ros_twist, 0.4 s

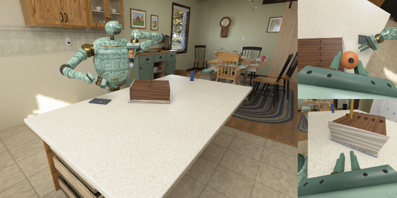R 520 -67 856, -2 91 -42, 96 14 25, 17. L 521 79 1083, 43 -33 -84, -64 -76 -2, 35. Base. Camera 1854 -268 1240, -88 33 -35, 35 94 0

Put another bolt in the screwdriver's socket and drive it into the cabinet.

right_twist: {linear: {x: 0.050, y: -0.178, z: -0.046}, angular: {x: -1.07, y: -0.84, z: 0.67}}
right_gripper: {position: 0.013}
left_twist: {linear: {x: 0.053, y: 0.225, z: -0.001}, angular: {x: 0.01, y: -0.08, z: 0.97}}
left_gripper: {position: 0.000}
cmd_vel: {linear: {x: 0.000, y: 0.000}, angular: {z: 0.000}}
